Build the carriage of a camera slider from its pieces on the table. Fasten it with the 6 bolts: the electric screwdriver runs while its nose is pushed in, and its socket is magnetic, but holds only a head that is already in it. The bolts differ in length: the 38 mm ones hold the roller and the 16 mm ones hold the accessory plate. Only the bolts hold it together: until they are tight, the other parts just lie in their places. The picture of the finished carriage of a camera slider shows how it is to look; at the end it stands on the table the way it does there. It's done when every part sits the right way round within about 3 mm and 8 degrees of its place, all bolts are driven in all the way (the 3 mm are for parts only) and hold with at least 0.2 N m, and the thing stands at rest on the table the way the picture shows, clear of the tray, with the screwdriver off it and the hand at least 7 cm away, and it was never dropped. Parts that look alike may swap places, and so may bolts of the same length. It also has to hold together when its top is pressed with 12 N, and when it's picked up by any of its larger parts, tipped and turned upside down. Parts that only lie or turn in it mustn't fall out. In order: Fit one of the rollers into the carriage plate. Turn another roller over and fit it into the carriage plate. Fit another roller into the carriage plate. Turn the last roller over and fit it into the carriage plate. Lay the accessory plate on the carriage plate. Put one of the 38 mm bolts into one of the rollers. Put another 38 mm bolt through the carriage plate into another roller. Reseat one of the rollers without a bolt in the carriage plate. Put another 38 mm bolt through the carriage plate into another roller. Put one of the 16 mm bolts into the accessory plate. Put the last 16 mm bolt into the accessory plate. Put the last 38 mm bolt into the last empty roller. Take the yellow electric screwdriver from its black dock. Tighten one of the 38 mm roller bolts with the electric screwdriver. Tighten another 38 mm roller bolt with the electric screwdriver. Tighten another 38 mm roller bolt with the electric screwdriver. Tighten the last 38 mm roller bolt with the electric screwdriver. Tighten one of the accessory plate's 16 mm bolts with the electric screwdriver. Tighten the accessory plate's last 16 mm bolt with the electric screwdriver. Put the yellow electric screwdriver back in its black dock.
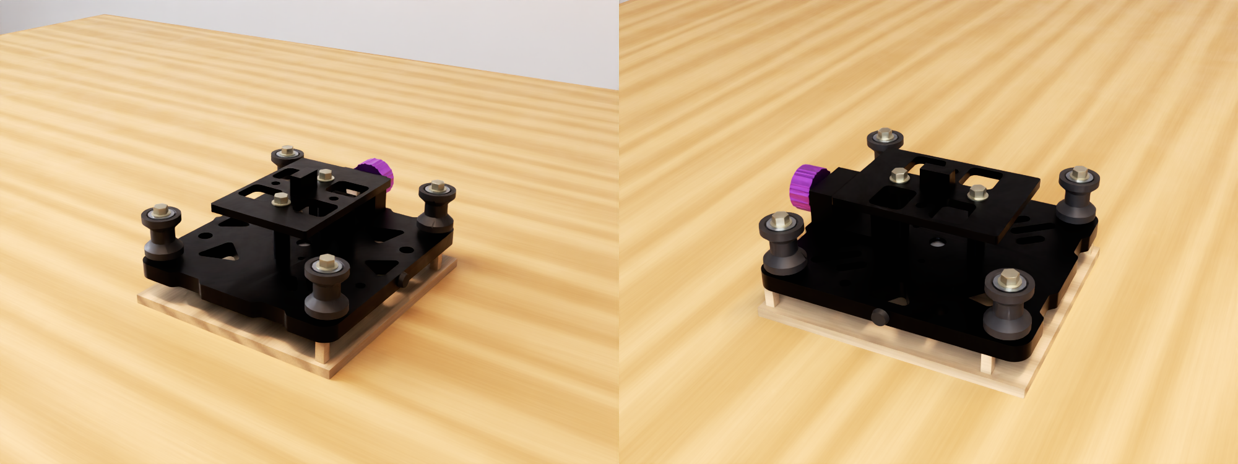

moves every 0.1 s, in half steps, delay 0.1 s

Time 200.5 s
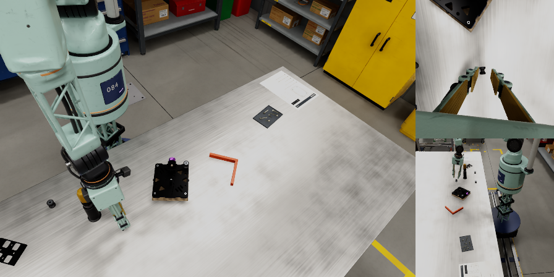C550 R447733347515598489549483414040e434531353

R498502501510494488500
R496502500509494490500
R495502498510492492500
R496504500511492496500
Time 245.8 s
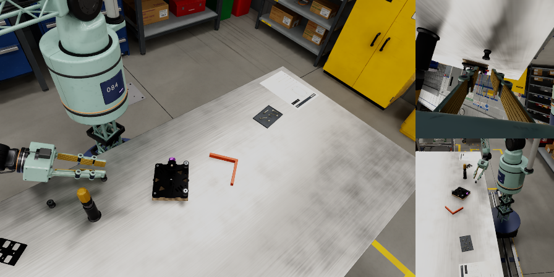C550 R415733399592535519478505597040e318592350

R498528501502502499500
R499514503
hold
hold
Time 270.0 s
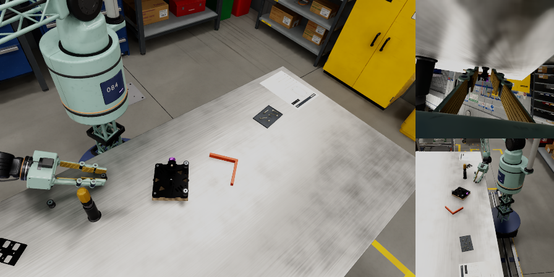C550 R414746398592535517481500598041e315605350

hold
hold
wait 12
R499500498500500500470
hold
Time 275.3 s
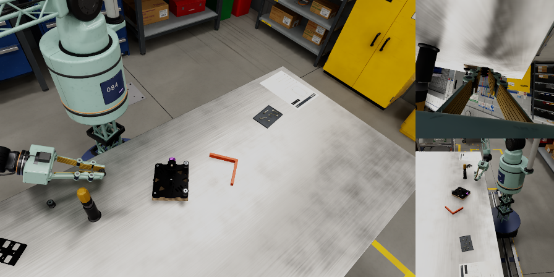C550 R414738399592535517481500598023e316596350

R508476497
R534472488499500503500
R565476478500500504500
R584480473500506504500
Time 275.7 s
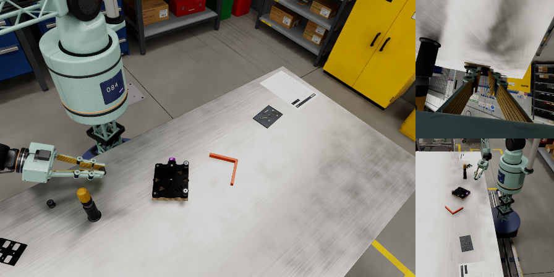C550 R416733398592536517482501598023e319591349

R590484471501514502500
R590484471500522500500
R593484468502526499500
R593484468501526497500
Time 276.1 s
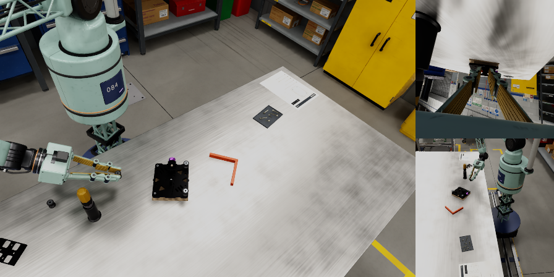C550 R434730392591539512487499599023e342587339

R592486466500526496500
R594488466497522492500
R592490466497518492500
R583500472495512491500
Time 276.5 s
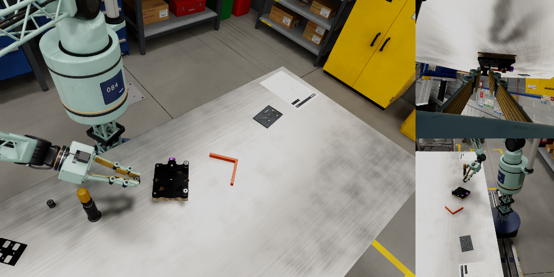C550 R454726385592539499502497600023e366588332

R569510479493508492500
R541522489
R518526496
R500518500
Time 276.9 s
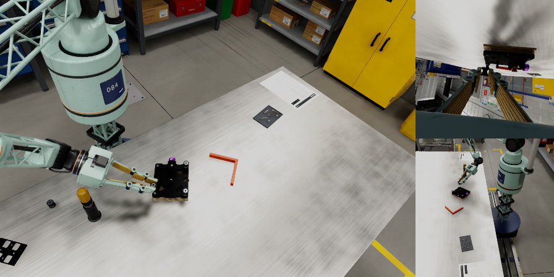C550 R468728380593536494506500600023e386594329

hold
hold
R500500500501500502500
hold
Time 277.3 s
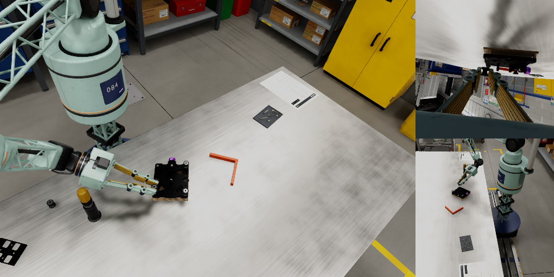C550 R468730380593535493507500600023e386598329

hold
hold
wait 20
R500502500
R500506500
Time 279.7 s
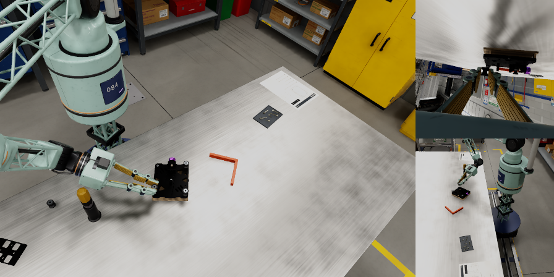C550 R469730380593535493507500600023e386597329

R498510501
R498512501
R498512501
R501510502
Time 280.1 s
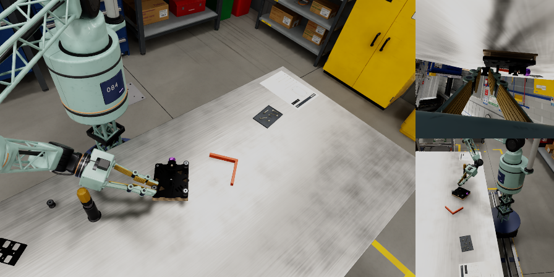C550 R468732380593535493507500600023e386599329

R501510502
R501510502
R498510501
R497510499
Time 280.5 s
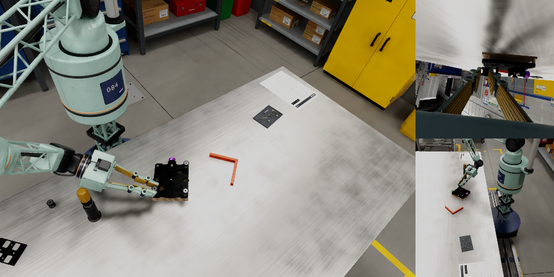C550 R468735381593535493507500600023e386602329

R497508499
R500508500
R499506503
R499506503
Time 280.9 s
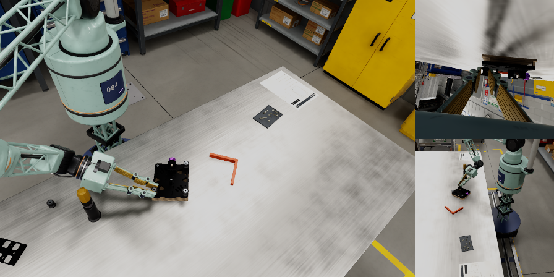C550 R468736381593535493507500600023e385603329

R498506501
R499506498
R499506498
R500504500
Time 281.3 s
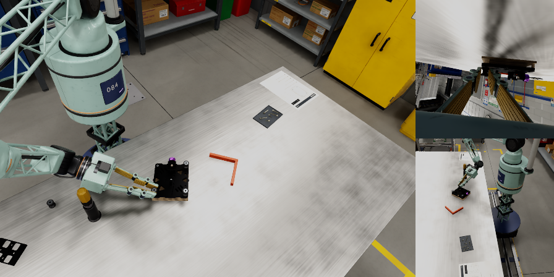C550 R468737381593535493507500600023e385605329

R498506501
R500500500
hold
hold
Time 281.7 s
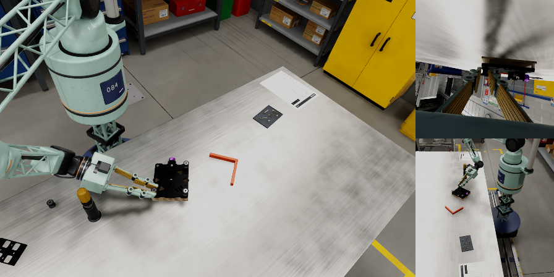C550 R468737381594535493507500600023e384606329

hold
hold
hold
hold
hold
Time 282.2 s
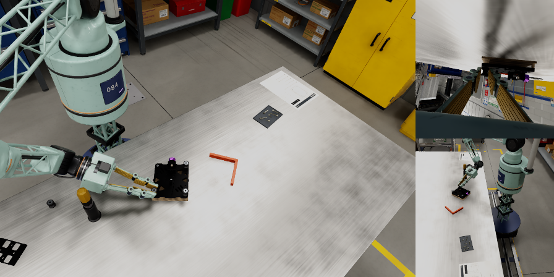C550 R468737381593535493507500600023e385605329

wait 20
R503500501
R504500500
hold
hold
hold
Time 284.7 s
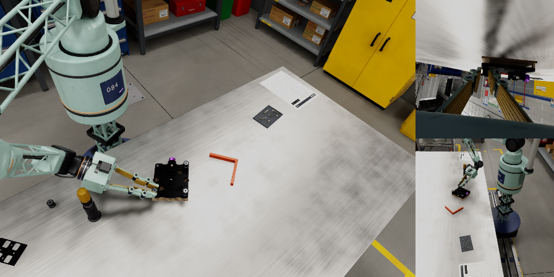C550 R468737381593535493507500600023e386605328

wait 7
R500500500500500500514
R500500500500500500513
hold
hold
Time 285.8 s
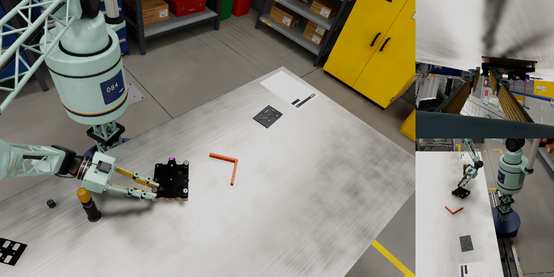C550 R468737381593535493507500600038e386605328

R498496501
R490488502
R480480503
R469470503
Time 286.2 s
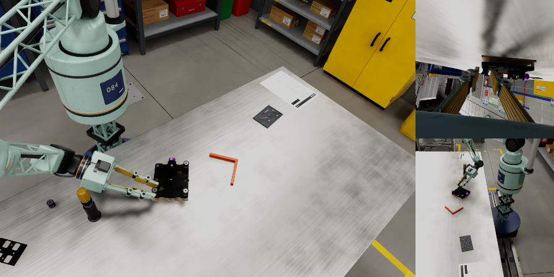C550 R467736381593535493507500600036e385604329

R469470503
R479480501
hold
hold
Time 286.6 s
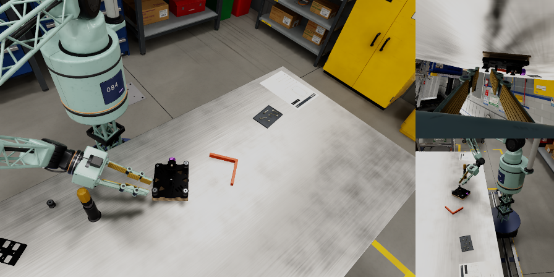C550 R462731382593536493508500600036e376598330

hold
hold
R500500500
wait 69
R500494500
R498484501
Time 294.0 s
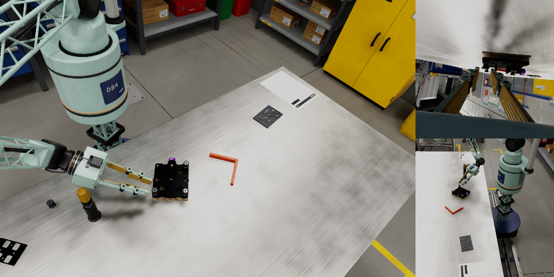C550 R462731382593535493507500600036e376598330

R492476501494498502504
R479480501482492502500
R470490500472486504500
R467498504468482505500
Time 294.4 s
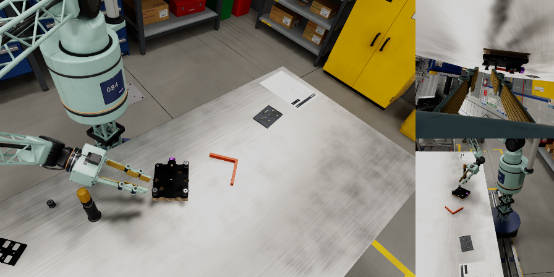C550 R460727382593536493505506600040e373594331

R470502507468480505500
R472504504468480505500
R474506503468480505500
R478506504468478505500
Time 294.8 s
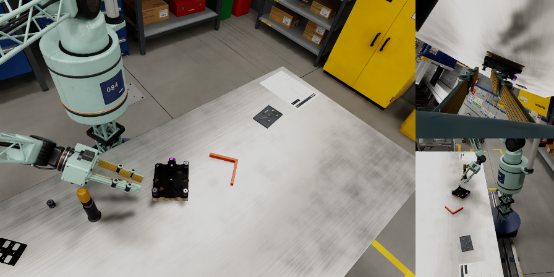C550 R454728383592538496492529595040e364592332

R479504506467478504500
R482504502467478504500
R481504501468478505500
R481502501468478505500
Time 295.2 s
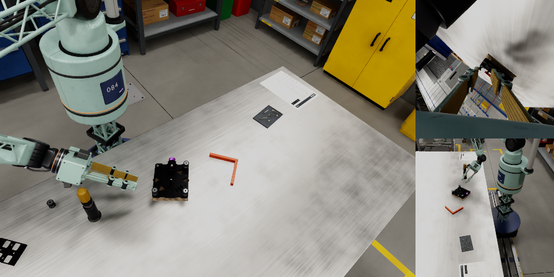C550 R449729384592540500478551583040e359590334

R481500501467478504500
R482502502469478503500
R484504502469478503500
R484504504468478501500
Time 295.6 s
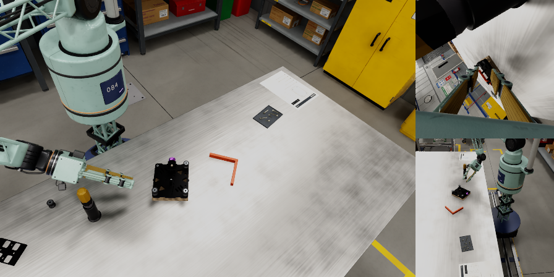C550 R445730384590542504465568564040e355587335

R484502502468478501500
R484504502468478501500
R484504502468478501500
R485504501468476501500
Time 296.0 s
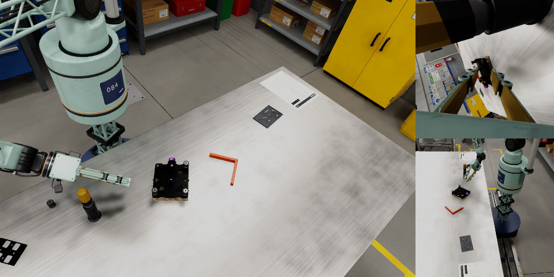C550 R441731385589544508456580541040e353585336

R485502501470476500500
R484502504470476498500
R482502504470478498500
R484502504470478498500
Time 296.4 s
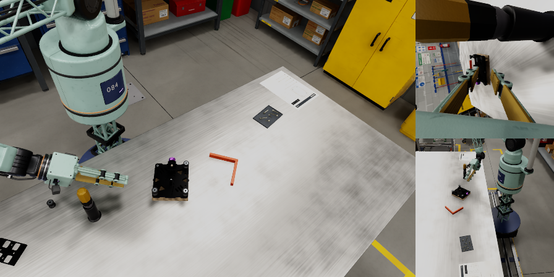C550 R437732385588546513453587514040e351583337

R484500504470476498500
R484502504470476498500
R484504504469476497500
R485504501469476497500
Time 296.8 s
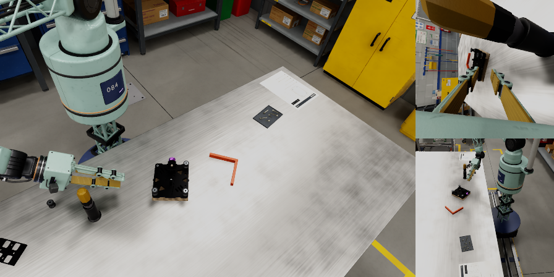C550 R434732386586548517454588486040e349581338

R485502499471476496500
R485502501471476496500
R484504502471476496500
R483504500470476494500
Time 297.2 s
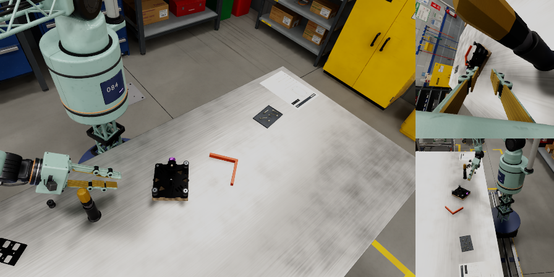C550 R431733386585549520462583460040e348580338

R484504502470476494500
R484504504472476493500
R482504504472476493500
R482504502471476491500
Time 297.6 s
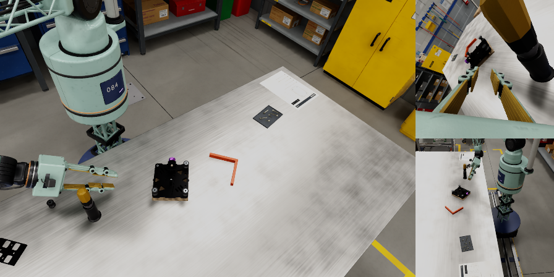C550 R427734386584549524475573437040e347579339

R481504501471476491500
R481504501471476491500
R481504501472476493500
R482504504473476491500
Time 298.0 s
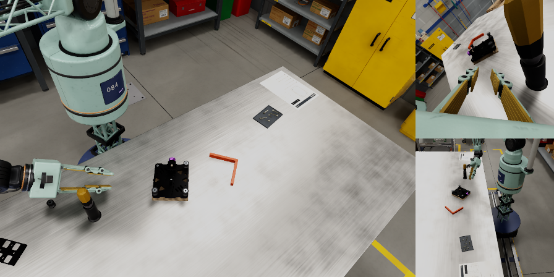C550 R423735386582549528492559420040e345579339

R482502504473476491500
R481502505473476491500
R482504502472476489500
R481506501474478488500
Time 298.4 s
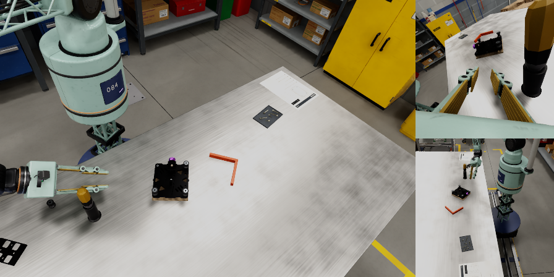C550 R419736386581550532510542410040e344578340

R481504501474478488500
R479504501474478488500
R480506503474476488500
R478508504474478488500
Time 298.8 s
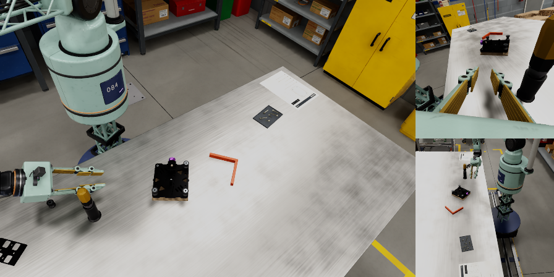C550 R415737386580549535527522406040e342579340

R476510505476480487500
R474516503478480487500
R477524502481484490500
R488530502489490493500
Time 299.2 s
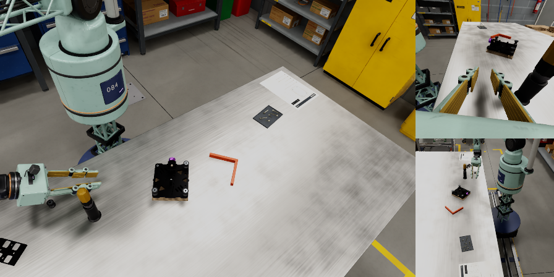C550 R410739386579548539543503410040e340582341

R494530502
R500518500
hold
hold
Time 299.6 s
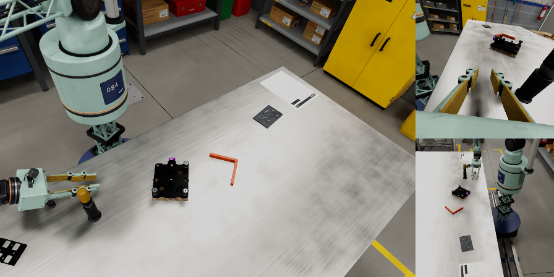C550 R409744387579547540547497412040e338588341

hold
hold
hold
hold
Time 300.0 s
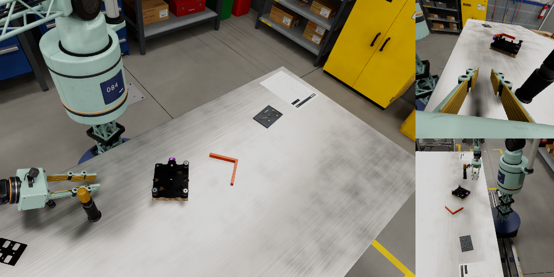C550 R409744387579547540546497412040e338587341

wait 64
R500498500
R498484501
R490472495499500503500
R461464476495502508500
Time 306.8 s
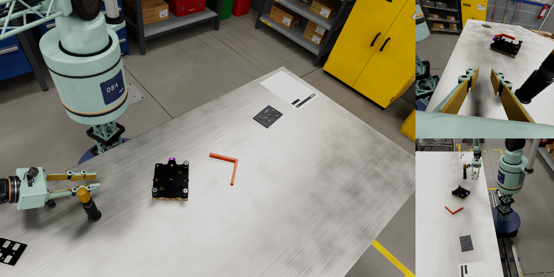C550 R409742387579547540546497411040e338586341

R435466458492502514500
R417472447489500517500
R414480444489496521500
R412484445489496523500
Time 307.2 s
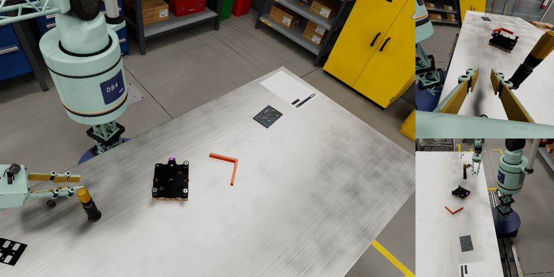C550 R395735378574557535545496411040e333571346

R412488445491496522500
R413498442490498521500
R422508445492500518500
R451522465496500512500
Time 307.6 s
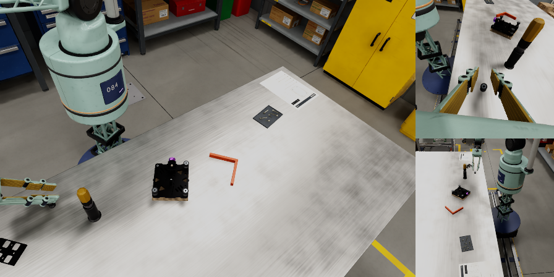C550 R377733367565570531547496412040e329559352

R479532489
R497526499
hold
hold
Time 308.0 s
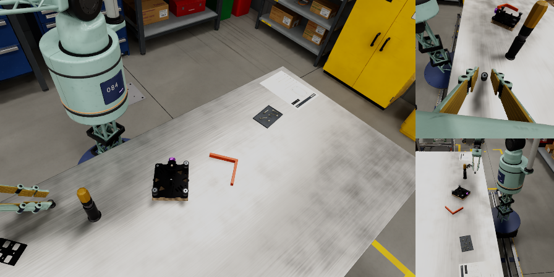C550 R372738364563572531547497412040e327561352

hold
hold
hold
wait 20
R502508499
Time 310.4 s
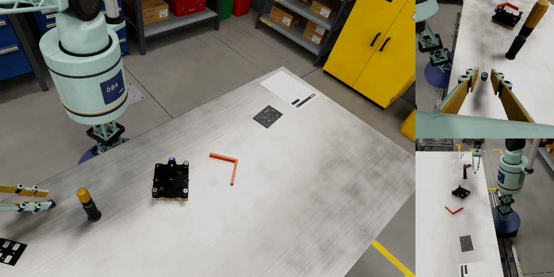C550 R372738364562572531547497412040e328561352

R502516499
R502524499
R500526500
R500526500
